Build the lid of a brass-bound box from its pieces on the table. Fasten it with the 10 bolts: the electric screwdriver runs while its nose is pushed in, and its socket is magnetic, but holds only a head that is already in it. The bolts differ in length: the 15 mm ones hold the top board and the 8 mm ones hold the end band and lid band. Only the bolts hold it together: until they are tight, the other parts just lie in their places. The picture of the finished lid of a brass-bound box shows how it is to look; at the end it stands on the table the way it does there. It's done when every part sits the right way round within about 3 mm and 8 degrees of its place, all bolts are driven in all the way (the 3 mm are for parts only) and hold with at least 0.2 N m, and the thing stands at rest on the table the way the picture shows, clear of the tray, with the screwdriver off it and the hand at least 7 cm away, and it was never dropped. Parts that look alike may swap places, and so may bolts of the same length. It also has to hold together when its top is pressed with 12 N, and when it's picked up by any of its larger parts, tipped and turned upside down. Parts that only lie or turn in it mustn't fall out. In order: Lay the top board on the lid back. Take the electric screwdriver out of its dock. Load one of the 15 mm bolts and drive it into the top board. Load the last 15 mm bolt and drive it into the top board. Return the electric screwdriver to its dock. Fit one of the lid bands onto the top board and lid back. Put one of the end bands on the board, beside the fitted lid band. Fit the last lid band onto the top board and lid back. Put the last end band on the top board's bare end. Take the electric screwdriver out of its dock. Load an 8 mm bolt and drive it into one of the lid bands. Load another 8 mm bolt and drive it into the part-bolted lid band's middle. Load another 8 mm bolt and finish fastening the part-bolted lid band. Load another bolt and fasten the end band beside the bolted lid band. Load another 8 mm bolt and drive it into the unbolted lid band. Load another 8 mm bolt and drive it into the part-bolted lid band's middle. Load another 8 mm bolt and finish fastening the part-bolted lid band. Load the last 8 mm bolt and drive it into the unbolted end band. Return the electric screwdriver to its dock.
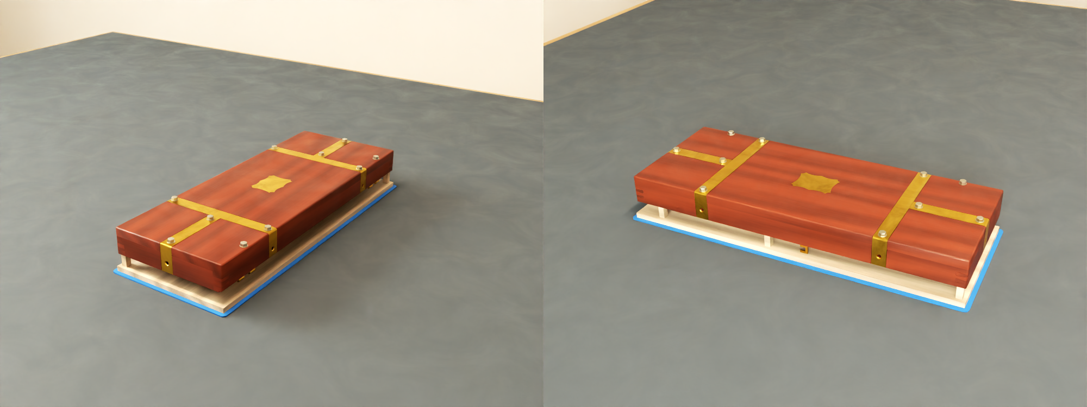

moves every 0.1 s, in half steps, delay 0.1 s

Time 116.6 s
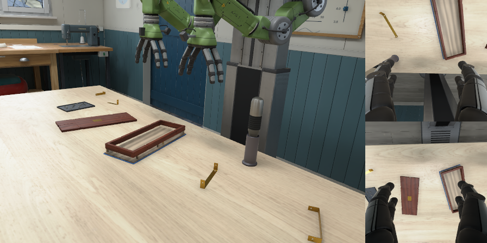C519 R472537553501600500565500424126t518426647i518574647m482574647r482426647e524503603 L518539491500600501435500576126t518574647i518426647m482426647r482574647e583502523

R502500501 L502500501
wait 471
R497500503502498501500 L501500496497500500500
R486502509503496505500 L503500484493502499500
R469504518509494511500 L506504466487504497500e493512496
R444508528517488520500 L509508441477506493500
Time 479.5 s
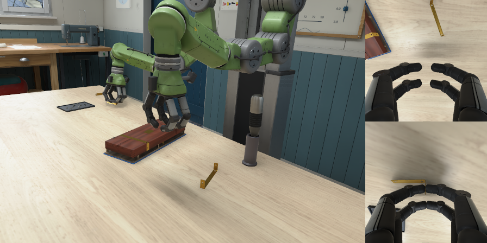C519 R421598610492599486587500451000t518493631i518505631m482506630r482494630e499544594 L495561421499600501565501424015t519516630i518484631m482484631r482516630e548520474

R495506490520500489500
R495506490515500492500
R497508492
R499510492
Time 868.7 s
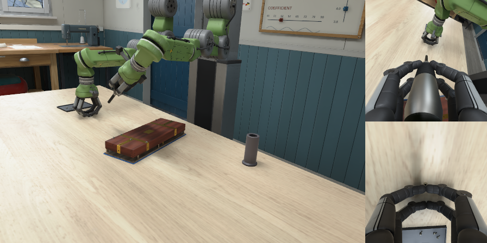C519 R401601566497600503428500431000t518493630i518506631m482506631r482494630e451533624 L450556510449563559556473578012t519513645i518485645m482488644r482511644e519516541

R500484503496500499500 L473518537497510516500i509527486m509523488r509477487
R500480503488500492500 L466524545494512519500i509527486m509523488r509477487
R502480501480502483500 L462526549494512522500i509527486m509523488r509477487
R504482501468504470500 L460528553494514522500i509527486m509523488r509477487
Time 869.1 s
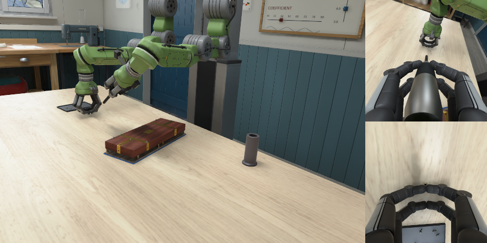C519 R402598565501600497427499431000t518493630i518506631m482506631r482494630e451533625 L443560518446559561565483574012t519513645i518485645m482488644r482511644e518521544

R503486503457504458500 L460526553494514522500i509527486m509523488r509477487
R503490503451506455500 L464524548496512520500i509527486m509523488r509477487
R502492501454506458500 L470520540496510517500i509527486m509523488r509477487e494532513
R503496503465504470500 L479514530497506513500i509527486m509523488r509477487
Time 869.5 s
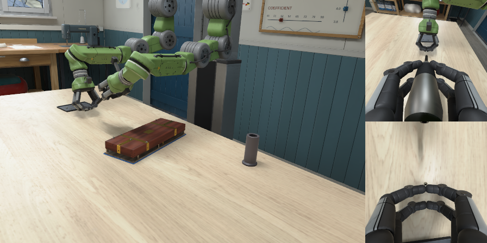C519 R403595565528590467425499434000t518493630i518506631m482506631r482494630e447532631 L435566528444552564574496567012t519513645i518485645m482488644r482511644e517528549

R502496501477502480500 L490506518498504509500i509527486m509523488r509477487
R504496501 L496498507i509527486m509523488r509477487
R504498501497500497500 Li509527486m509523488r509477487
R502498501 Li509527486m509523488r509477487
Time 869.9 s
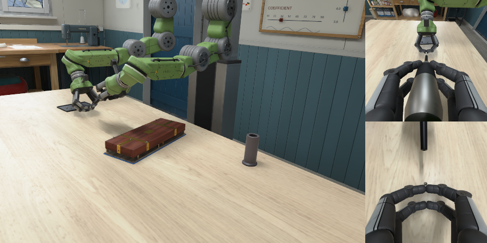C519 R403595565538581455424500435000t518493630i518506631m482506631r482494630e444534634 L432568531443550565576501565012t519513645i518485645m482488644r482511644e516532550

Li509527486m509523488r509477487
Li509527486m509523488r509477487
Li509527486m509523488r509477487
Li509527486m509523488r509477487
Li509527486m509523488r509477487
Li509527486m509523488r509477487
Li509527486m509523488r509477487
Li509527486m509523488r509477487
Li509527486m509523488r509477487
Li509527486m509523488r509477487
Li509527486m509523488r509477487
Li509527486m509523488r509477487
Li509527486m509523488r509477487
Li509527486m509523488r509477487
Li509527486m509523488r509477487
Li509527486m509523488r509477487
L500498503i509527486m509523488r509477487
L495496509493504502500i509527486m509523488r509477487
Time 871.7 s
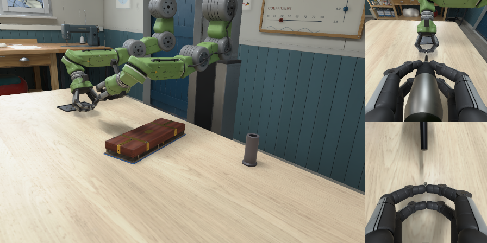C519 R403595565538581455424500435000t518493630i518506631m482506631r482494630e444534634 L432568531443550565575500566012t519513645i518485645m482488644r482511644e516532550

L491494516483510504500i509527486m509523488r509477487
L485492524475514507500i509527486m509523488r509477487
L481490528471516509500i509527486m509523488r509477487
L479492530474516509500i509527486m509523488r509477487
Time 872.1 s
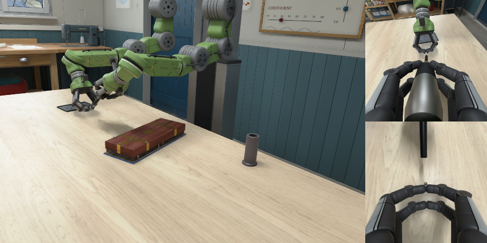C519 R403595565538581455424500435000t518493630i518506631m482506631r482494630e444534634 L429568535446557562580512559012t519513645i518485645m482488644r482512644e515532552

L479496530477514509500i509527486m509523488r509477487
L483502525485510505500i509527486m509523488r509477487
L486508519493504502500i509527486m509523488r509477487
L491510513i509527486m509523488r509477487
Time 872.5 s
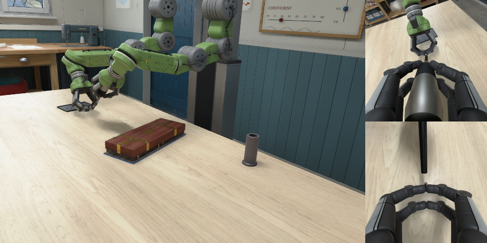C519 R403595565538581455424500435000t518493630i518506631m482506631r482494630e444534634 L425568540449563558584524549012t519514645i518485645m482488644r482512644e514533556

L495506509i509527486m509523488r509477487
R502496501 L499502504i509527486m509523488r509477487
L500500503i509527486m509523488r509477487
Li509527486m509523488r509477487
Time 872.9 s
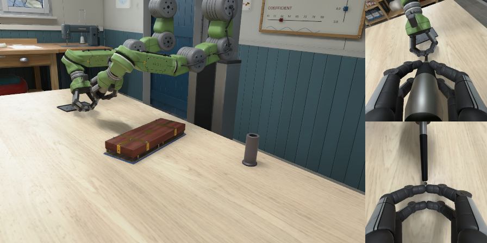C519 R403594565538581455424500435000t518493630i518506631m482506631r482494630e444534634 L423570542449563558584524549012t519514645i518485645m482488644r482512644e513534557

Li509527486m509523488r509477487
Li509527486m509523488r509477487
Li509527486m509523488r509477487
Li509527486m509523488r509477487
Li509527486m509523488r509477487
Li509527486m509523488r509477487
Li509527486m509523488r509477487
Li509527486m509523488r509477487
Li509527486m509523488r509477487
Li509527486m509523488r509477487
Li509527486m509523488r509477487
Li509527486m509523488r509477487
Li509527486m509523488r509477487
Li509527486m509523488r509477487
Li509527486m509523488r509477487
L499496504i509527486m509523488r509477487
L498496506i509527486m509523488r509477487
L499498504i509527486m509523488r509477487
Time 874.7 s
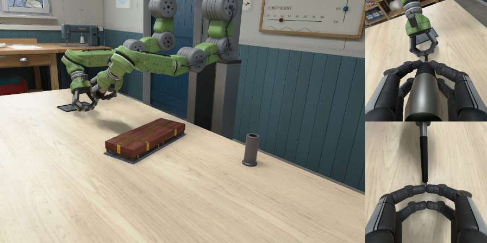C519 R403594565538581455424500435000t518493630i518506631m482506631r482494630e444534634 L423570542448563558584524549012t519514645i518485645m482488644r482512644e513534557

L500500503i509527486m509523488r509477487
Li509527486m509523488r509477487
Li509527486m509523488r509477487
L502496501504496495500i509527486m509523488r509477487
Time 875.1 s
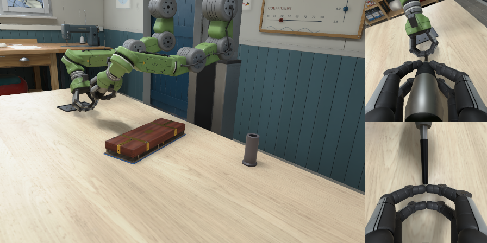C519 R403594565538581455424500435000t518493630i518506631m482506631r482494630e444534634 L423571543448563558584524549012t519514645i518485645m482488644r482512644e513534557

L502498501505492494500i509527486m509523488r509477487
L500498503504494495500i509527486m509523488r509477487
L500498503500500500500i509527486m509523488r509477487
L502498501492510509500i509527486m509523488r509477487
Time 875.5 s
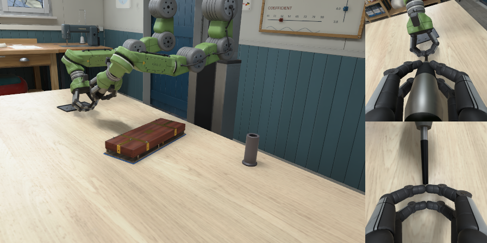C519 R403594565538581455424500435000t518493630i518506631m482506631r482494630e444534634 L422571543448563558583520552012t519514645i518485645m482488644r482512644e513534557

L502498501487516515500i509527486m509523488r509477487
L502498501490514512500i509527486m509523488r509477487
R503500500 L502498504495506506500i509527486m509523488r509477487
L502498504504494495500i509527486m509523488r509477487
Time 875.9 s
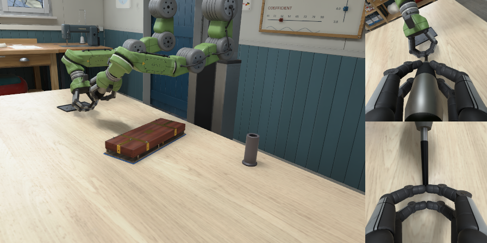C519 R403594565538581455424500435000t518493630i518506631m482506631r482494630e444534634 L422571543449563558585530543012t519514645i518485645m482488644r482512644e513535557

L502498501509488489500i509527486m509523488r509477487
Li509527486m509523488r509477487
L502498501i509527486m509523488r509477487
L500498503i509527486m509523488r509477487
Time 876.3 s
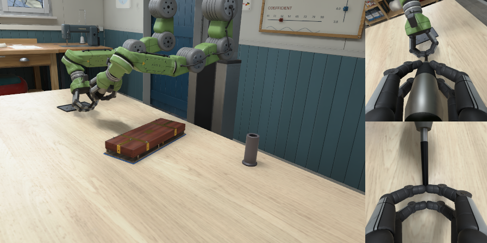C519 R403595565538580455424500435000t518493630i518506631m482506631r482494630e444534634 L422571543449563558584524548012t519514645i518485645m482488644r482512644e513535557

L502496501i509527486m509523488r509477487
L504494498i509527486m509523488r509477487
L505490497i509527486m509523488r509477487
R503498503 L508488494i509527486m509523488r509477487
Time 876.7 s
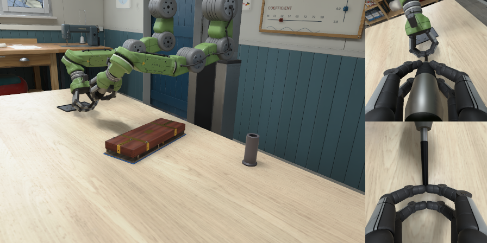C519 R403595564538580455424500435000t518493630i518506631m482506631r482494630e444534634 L422571543449563558584524548012t519514645i518485645m482488644r482512644e513534557

L511486491i509527486m509523488r509477487
L513484488i509527486m509523488r509477487
L513484488i509527486m509523488r509477487
L511486491i509527486m509523488r509477487
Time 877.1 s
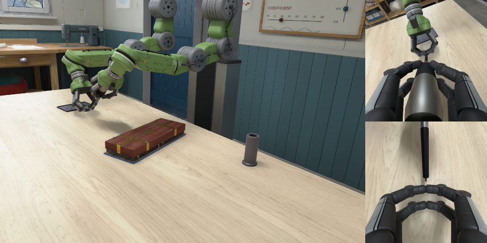C519 R403595565538581455424500435000t518494630i518505630m482506631r482494630e444534634 L424569541448563558584524548012t519514645i518485645m482488644r482512644e513533556

L508490497i509527486m509523488r509477487
Li509527486m509523488r509477487
Li509527486m509523488r509477487
Li509527486m509523488r509477487
Li509527486m509523488r509477487
Li509527486m509523488r509477487
Li509527486m509523488r509477487
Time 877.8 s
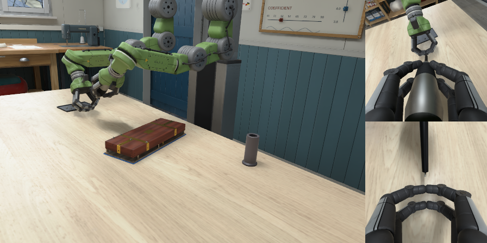C519 R403595565538581455424500435000t518494630i518505630m482506631r482494630e444534634 L425567540448563558584524548012t519514645i518485645m482488644r482512644e514533556

Li509527486m509523488r509477487
Li509527486m509523488r509477487
Li509527486m509523488r509477487
Li509527486m509523488r509477487
Li509527486m509523488r509477487
Li509527486m509523488r509477487
Li509527486m509523488r509477487
Li509527486m509523488r509477487
Li509527486m509523488r509477487
